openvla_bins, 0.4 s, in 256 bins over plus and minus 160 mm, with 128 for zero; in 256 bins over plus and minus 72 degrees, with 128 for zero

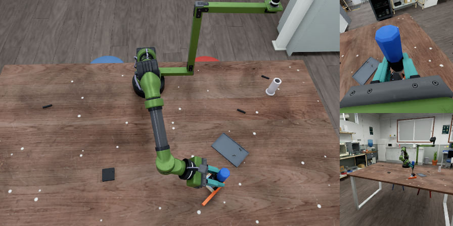R 176 233 832, 87 32 37, -10 86 -50, 33. Camera 1013, 2 -51 -86

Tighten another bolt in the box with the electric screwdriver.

128 128 128 128 128 128 1
